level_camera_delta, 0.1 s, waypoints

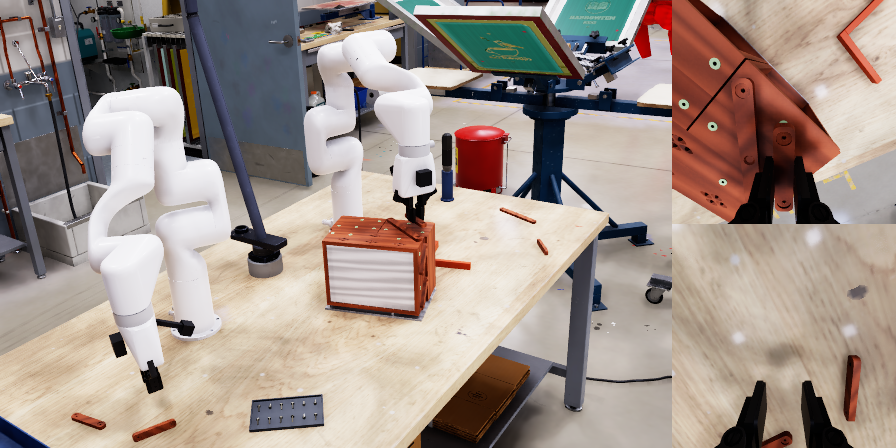R -436 826 1212, 3 100 8, 47 6 -88, 30. L 153 666 1626, 0 100 0, 91 0 41, 16. Camera 907, -3 39 92, 100 7 0

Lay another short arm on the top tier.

R479512484491498503500 L500503501500500500484
